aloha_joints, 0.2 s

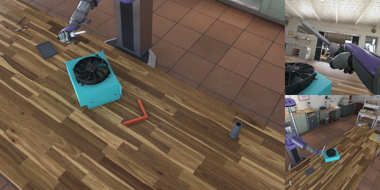R joints -15 74 11 -25 15 53, 708 234 228, 62 55 -55, 72 -12 68, 0, tips 35 64 102, 19 32 74, 5 29 74, -9 26 68, -20 28 64. Torso joints 650. Base. Camera 1497 1298 1344, -52 -37 -77, -59 81 0
[-0.263, 1.297, 0.011, -0.442, 0.266, 0.922, 0.00, 0.035, 0.064, 0.102, 0.019, 0.032, 0.074, 0.005, 0.029, 0.074, -0.009, 0.026, 0.068, -0.020, 0.028, 0.064, 0.650, 0.000, 0.000, 0.000]

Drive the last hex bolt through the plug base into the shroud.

[-0.275, 1.294, 0.014, -0.492, 0.350, 0.827, 0.00, 0.034, 0.065, 0.101, 0.019, 0.032, 0.073, 0.005, 0.029, 0.074, -0.009, 0.026, 0.068, -0.018, 0.029, 0.056, 0.650, 0.000, 0.000, 0.000]
